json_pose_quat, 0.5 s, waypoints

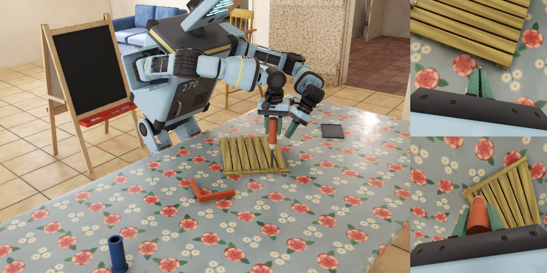R 594 -79 172, 0 1 -100, -86 -50 0, 34. L 507 153 46, -24 -50 -83, -82 56 -10, 3. Base. Camera 1414 -1212 810, -66 62 -43, 70 71 -4
{"right": {"position": [0.594, -0.079, 0.172], "rotation": [0.005, -0.867, 0.499, 0.004], "gripper": 0.034}, "left": {"position": [0.507, 0.153, 0.046], "rotation": [0.228, 0.434, -0.854, 0.175], "gripper": 0.003}, "base": [0.000, 0.000, 0.000]}

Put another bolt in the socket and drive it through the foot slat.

{"right": {"position": [0.594, -0.079, 0.166], "rotation": [0.004, -0.867, 0.499, 0.004], "gripper": 0.000}, "left": {"position": [0.493, 0.047, 0.045], "rotation": [0.327, 0.487, -0.781, 0.214], "gripper": 0.005}}
